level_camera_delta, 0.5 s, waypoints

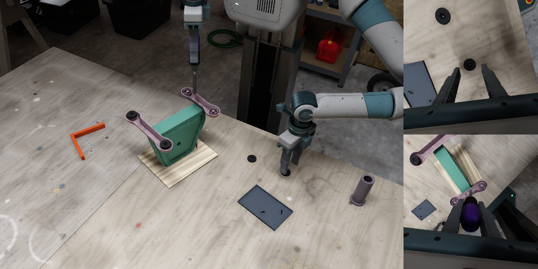R -21 606 964, 0 100 0, 1 0 100, 33. L 296 935 810, 0 100 0, 75 0 66, 50. Base. Camera 976, 0 70 72, 100 0 0

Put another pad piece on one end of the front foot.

R500499500500500500490 L496512503 B500500500
